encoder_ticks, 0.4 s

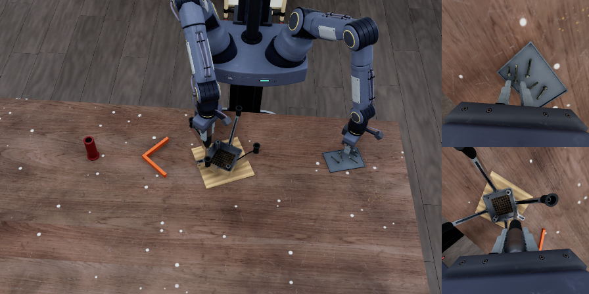R joints -17 41 -10 91 -16 52 -38, 509 -144 211, 0 0 -100, 85 -53 0, 31. L joints 15 50 -27 102 10 21 18, 395 411 28, 0 0 -100, 86 -52 0, 19. Torso joints 574. Base. Camera 1623 -54 1661, -59 -2 -81, -7 100 2
1854,2519,1929,3084,1861,2645,1617,31,2222,2620,1739,3208,2166,2281,2253,19,574,0,0,2048

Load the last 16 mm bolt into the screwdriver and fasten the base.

1856,2525,1928,3089,1860,2632,1620,0,2230,2629,1745,3203,2167,2275,2249,19,574,0,0,2048
